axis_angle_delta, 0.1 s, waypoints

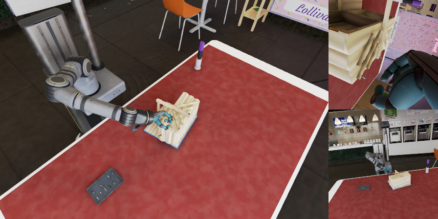R 622 98 199, 78 26 -57, -32 95 -1, 3, tips 15 28 91, 15 51 91, 5 37 62. Base. Camera 921 -293 946, -41 46 -79, 74 67 1

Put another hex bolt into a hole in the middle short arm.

position: -1.5 -5.9 -1.3; rotation: -0.10 0.71 -0.70 34.8; gripper: 0.4; thumb: 0.0 0.0 0.0; index: 0.0 0.0 0.0; middle: 0.0 0.0 0.0
base: -0.1 -0.1 0.0
